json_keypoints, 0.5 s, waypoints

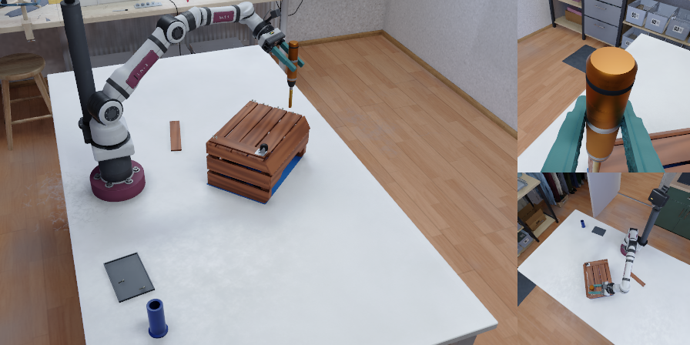R 598 -13 339, 43 -77 -46, -87 -49 1, 31. Camera -82 -1475 1144, 28 74 -61, 94 -35 2
{"arm": {"points": [546.0, 79.9, 394.5, 620.0, -0.5, 338.7, 575.7, -25.4, 339.0]}}

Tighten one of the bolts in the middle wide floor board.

{"arm": {"points": [528.1, 98.3, 394.4, 588.9, 10.5, 338.6, 570.4, 0.2, 338.8]}}
